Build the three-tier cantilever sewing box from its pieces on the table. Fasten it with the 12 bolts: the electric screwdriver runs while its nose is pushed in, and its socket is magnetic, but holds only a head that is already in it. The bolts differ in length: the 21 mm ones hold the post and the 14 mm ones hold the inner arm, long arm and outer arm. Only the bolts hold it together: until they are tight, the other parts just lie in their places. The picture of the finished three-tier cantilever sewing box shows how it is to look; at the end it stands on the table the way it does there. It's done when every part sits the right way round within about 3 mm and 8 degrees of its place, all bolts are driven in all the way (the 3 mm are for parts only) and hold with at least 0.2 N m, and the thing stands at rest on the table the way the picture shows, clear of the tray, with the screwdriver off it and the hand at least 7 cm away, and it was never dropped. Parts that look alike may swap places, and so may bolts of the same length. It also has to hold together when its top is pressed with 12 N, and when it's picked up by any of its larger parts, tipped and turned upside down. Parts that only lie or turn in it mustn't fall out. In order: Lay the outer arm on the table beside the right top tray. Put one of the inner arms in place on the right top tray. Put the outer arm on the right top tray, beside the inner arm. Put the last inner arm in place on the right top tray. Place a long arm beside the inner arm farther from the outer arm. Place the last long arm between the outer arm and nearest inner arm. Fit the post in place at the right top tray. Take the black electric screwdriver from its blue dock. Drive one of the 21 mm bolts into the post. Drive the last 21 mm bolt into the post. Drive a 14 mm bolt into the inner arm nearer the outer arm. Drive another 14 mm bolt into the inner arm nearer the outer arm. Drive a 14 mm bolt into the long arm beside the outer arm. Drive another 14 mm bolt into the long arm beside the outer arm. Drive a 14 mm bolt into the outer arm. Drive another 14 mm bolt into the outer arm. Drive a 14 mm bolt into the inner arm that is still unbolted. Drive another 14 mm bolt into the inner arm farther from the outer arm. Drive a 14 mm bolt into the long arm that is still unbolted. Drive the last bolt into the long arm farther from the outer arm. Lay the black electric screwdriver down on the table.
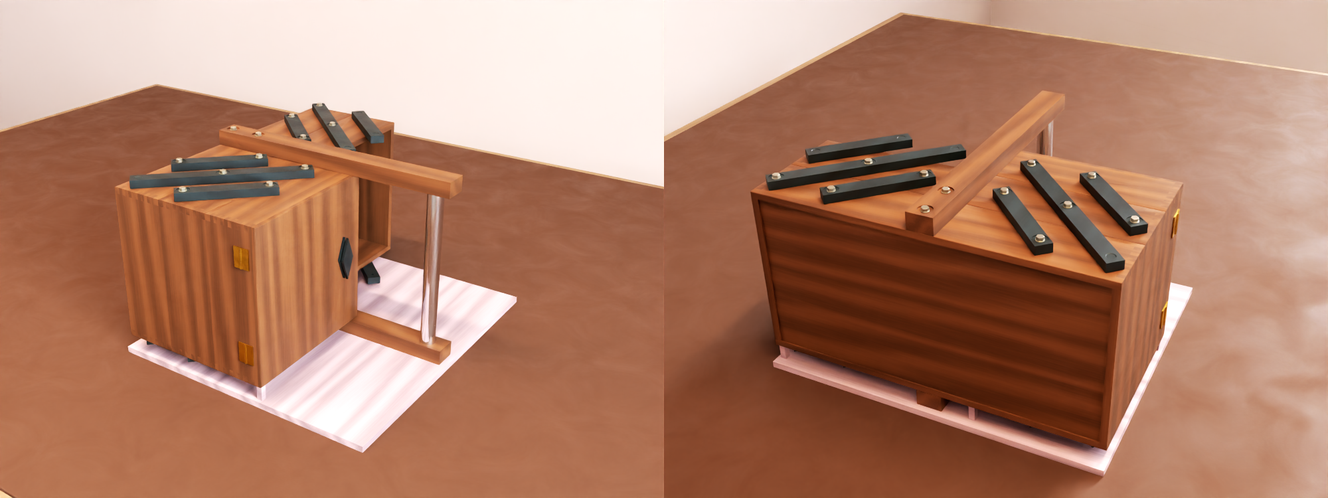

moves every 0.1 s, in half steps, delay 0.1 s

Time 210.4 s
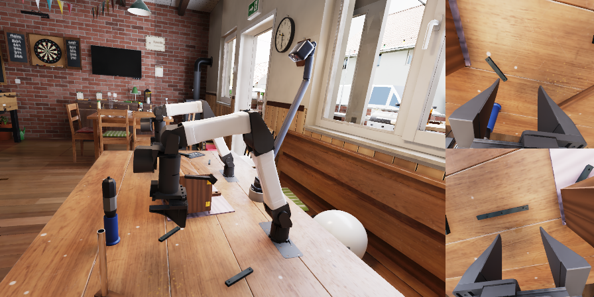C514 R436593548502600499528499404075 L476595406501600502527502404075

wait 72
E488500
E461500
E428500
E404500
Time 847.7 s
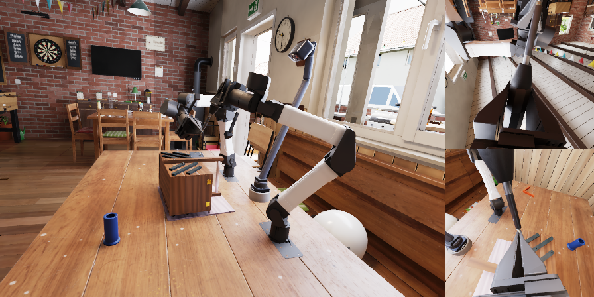C514 R484538476547542422431462438001 L489511475439486578425478437034

R518452506487494491500 L491488493
R519452508482492496500
R519454510480490500500
R519454510480490502500
hold
R517454510482492498500
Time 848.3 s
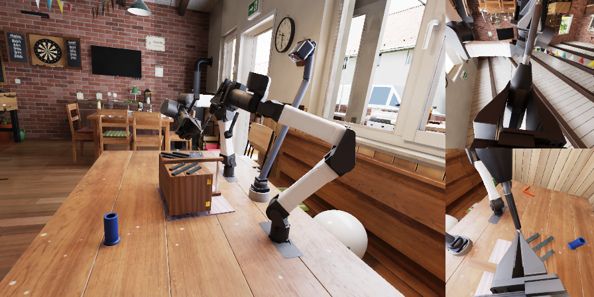C514 R484538476547542422431463438001 L488511475439486578425478437034

R517454510484494494500
R515454510
R515454510482494496500
R517456510480492500500
R517456512478490504500
R519456512477488506500
R517456512478490504500
R515454510480492500500
R515454508484494494500
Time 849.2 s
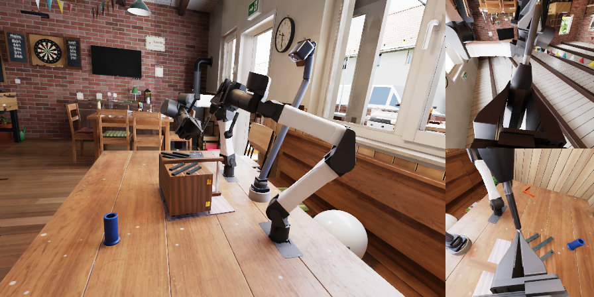C514 R484538477546542422432461438001 L489511475439486578425478437034

R521452506485494492500
R526452505485492492500
R528452505482490494500
R527452507482488498500
R527454507
R528452505482490496500
R528452505485490492500
R526452505487492491500
R521452508484492494500
R517454510482492496500
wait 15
R527442511478490496500 L487504493500494500500
R537426514473486493500 L483528492497494492500
R547410517467480491500 L477548494493492485500
R558394522461476488500 L471570493490492477500
R566380525455472487500 L466586495489490471500
R573370529451470485500 L464602494487490465500
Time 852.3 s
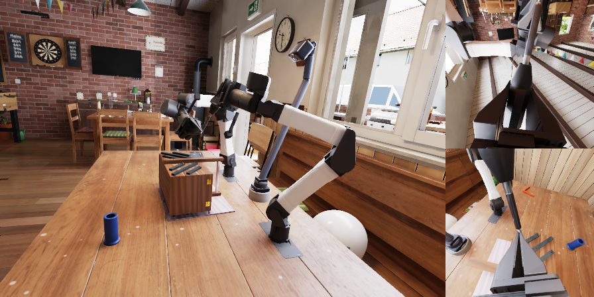C514 R484537476547541422431461439001 L488512475439488578425478438034

R575366532451468485500 L469602493
R575368532
L469600491487490467500
R573372531 L471594491
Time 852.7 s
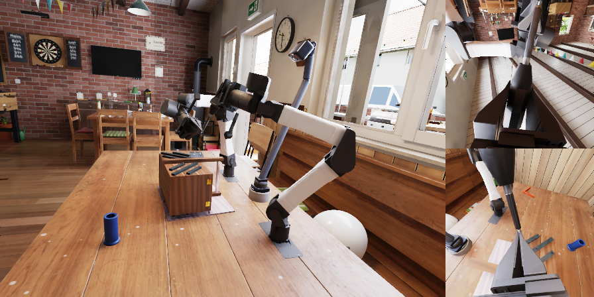C514 R485537476548540422431461439001 L488513476439488578425479438034

R556400526463476490500 L477558492492492479500
R532438517478486496500 L489508493500494498500
R517466512488494499500 L499470492505494511500
R503488506496498502500 L511440493508496521500
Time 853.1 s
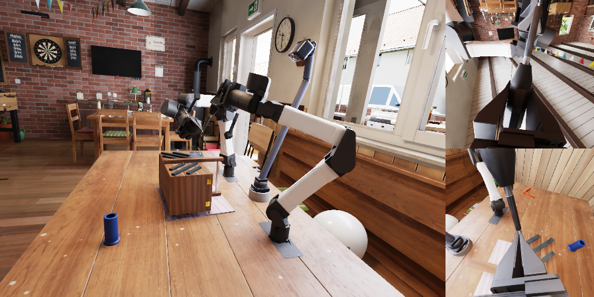C514 R485537477548540422432462438001 L488512475439487578425479437034

R496500502502502504500 L511430491508496525500
R490510499505506509500 L507428489507496527500
R488512499507506509500 L507426487507494527500
R488514497507506509500
L509426489
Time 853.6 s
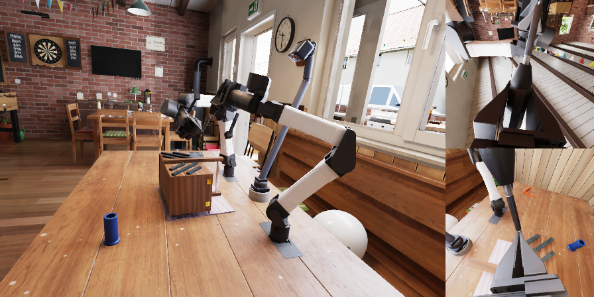C514 R484538477547542422431462438001 L489512475439486578425479437034

hold
hold
hold
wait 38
R494506497503504506515
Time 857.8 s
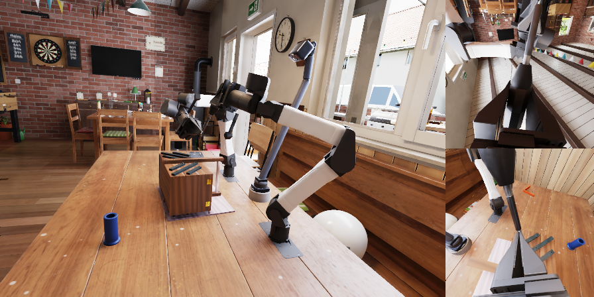C514 R484538477546543422431462438001 L488512475439486578425479437034

R494506497503504506513
hold
hold
hold
